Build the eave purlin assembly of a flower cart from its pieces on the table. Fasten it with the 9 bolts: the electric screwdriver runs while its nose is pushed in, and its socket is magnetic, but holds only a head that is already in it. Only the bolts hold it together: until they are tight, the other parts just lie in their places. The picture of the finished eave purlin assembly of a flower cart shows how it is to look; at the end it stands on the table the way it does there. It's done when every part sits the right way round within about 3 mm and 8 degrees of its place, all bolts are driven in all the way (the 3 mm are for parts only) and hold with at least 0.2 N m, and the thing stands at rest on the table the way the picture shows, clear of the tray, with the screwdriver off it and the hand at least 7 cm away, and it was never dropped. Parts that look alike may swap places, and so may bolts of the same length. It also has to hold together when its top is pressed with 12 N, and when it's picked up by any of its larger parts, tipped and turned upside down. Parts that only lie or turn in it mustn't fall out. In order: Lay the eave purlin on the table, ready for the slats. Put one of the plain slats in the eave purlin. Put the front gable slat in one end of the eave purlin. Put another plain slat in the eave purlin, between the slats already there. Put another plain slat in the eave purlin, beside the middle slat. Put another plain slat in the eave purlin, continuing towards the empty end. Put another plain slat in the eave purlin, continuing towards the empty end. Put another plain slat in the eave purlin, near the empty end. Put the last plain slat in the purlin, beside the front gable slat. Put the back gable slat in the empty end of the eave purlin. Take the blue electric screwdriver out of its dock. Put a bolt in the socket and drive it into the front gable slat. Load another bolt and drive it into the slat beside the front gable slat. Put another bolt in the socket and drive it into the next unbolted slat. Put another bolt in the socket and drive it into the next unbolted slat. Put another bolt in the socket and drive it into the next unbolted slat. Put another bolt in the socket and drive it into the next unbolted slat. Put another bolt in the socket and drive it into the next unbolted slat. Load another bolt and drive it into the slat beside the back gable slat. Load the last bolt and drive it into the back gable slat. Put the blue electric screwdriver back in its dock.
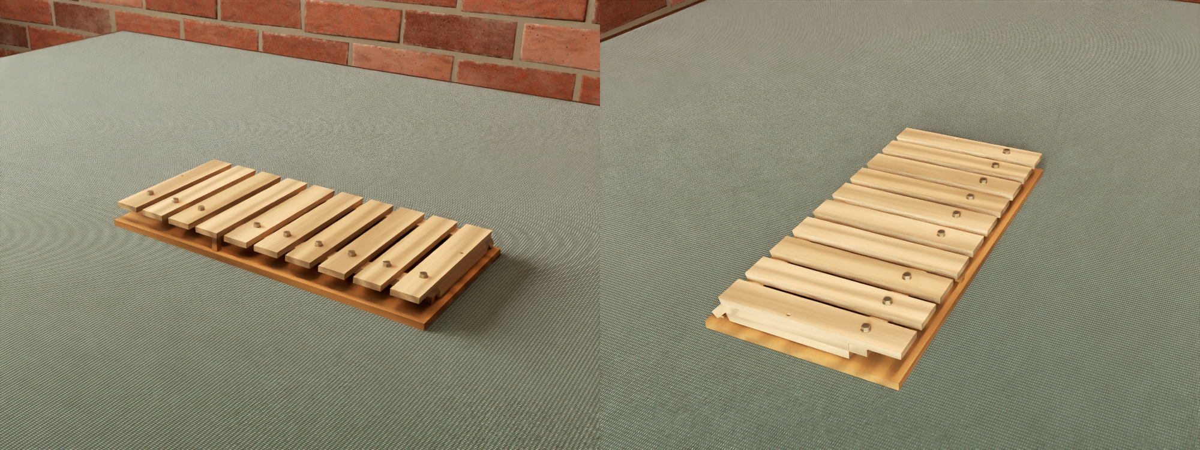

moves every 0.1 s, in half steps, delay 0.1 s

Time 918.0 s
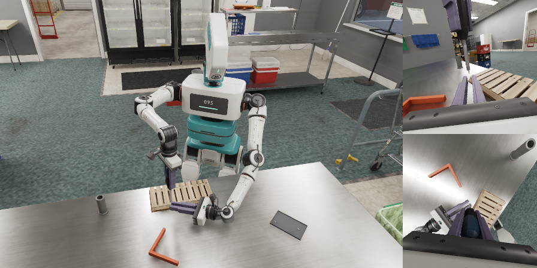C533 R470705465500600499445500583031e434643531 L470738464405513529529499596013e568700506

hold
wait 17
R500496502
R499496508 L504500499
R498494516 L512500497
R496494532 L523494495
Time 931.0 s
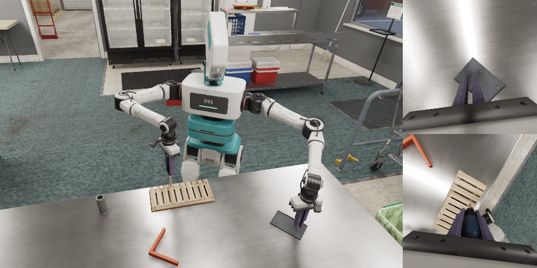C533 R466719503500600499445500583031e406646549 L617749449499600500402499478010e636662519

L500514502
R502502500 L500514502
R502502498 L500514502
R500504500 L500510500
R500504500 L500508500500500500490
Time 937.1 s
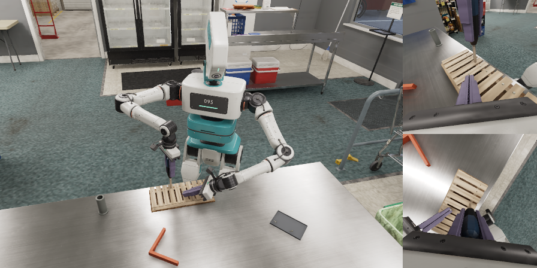C533 R466723503500600499445500583031e406649548 L484745490422557525529499596002e603691506

hold
R500510500
hold
hold
hold
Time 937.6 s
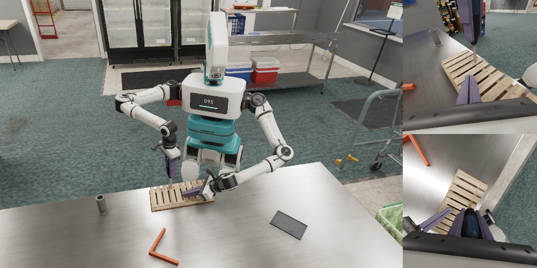C533 R466724503499600499444500583031e407649548 L484745490422557525529499596002e603691506

hold
hold
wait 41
R500506502
R500500500
R500492500
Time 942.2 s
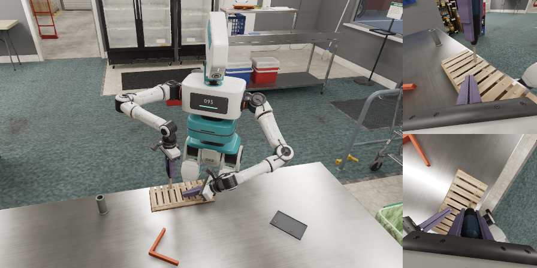C533 R466723503500600499445500583031e406649548 L484745490422557525529499596002e603691506

R500486500
R500474498
R501464492
R502460480 L502504500
R504456466 L504498500
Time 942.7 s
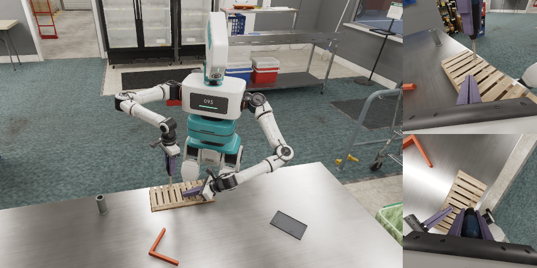C533 R466718502500600499445501583031e406647549 L484745490422557525529499596002e603691506

R508452449 L508486499
R510450433 L511474495
R512450421 L509464489500500504500
R514456415 L502458480503500508500
R515462413 L490462465506500517500
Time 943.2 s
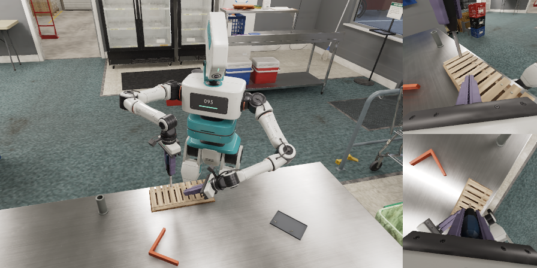C533 R468706487500600500445500583031e416641541 L485740488421557524529499596002e605689505

R512472417 L478472451509500527500
R511488431 L464486435510500535500
R508500451 L457496426510500537500
R503508472 L457506436510498533500
R502510486 L464512447508498529500
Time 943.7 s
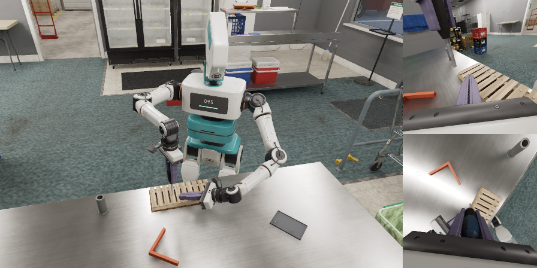C533 R472700467500600500445500583031e434640532 L479734473410532529530499595002e592698506

R501510494 L468512462505498523500
R500506498 L471512474504498515500
R500502500 L480510485501498508500
L488506497
L496502500
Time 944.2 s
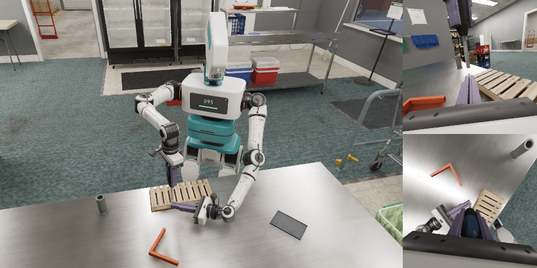C533 R472702465500600499445500583031e435641531 L470737464405512530530499595002e568699506

hold
hold
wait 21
R500500500
R498502500
R496504500
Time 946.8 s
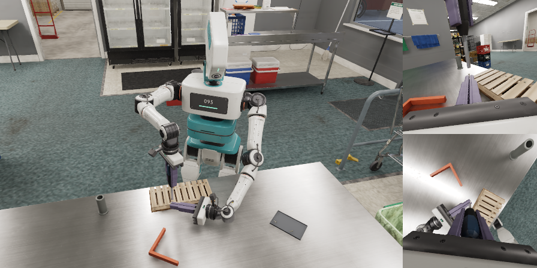C533 R472702465500600499445500583031e435641531 L470737464405513529529499596002e567699506

R494508499
R492512499
R494514499
R496514500
R498510500
